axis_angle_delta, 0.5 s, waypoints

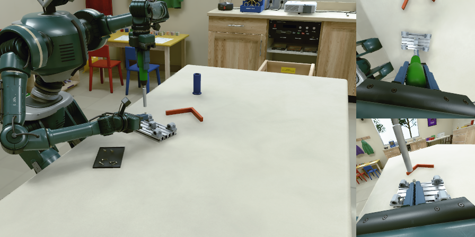R 402 14 85, 23 95 -19, 97 -24 1, 3. L 402 27 293, 0 0 -100, 87 -50 0, 36. Base. Camera 1052 -1245 682, -34 85 -39, 93 37 -1

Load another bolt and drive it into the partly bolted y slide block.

right position: 0.2 0.8 0.7; rotation: 0.84 -0.02 -0.53 1.9; gripper: 0.0
left position: 0.0 0.0 0.0; rotation: -0.99 0.12 0.06 0.2; gripper: 2.6
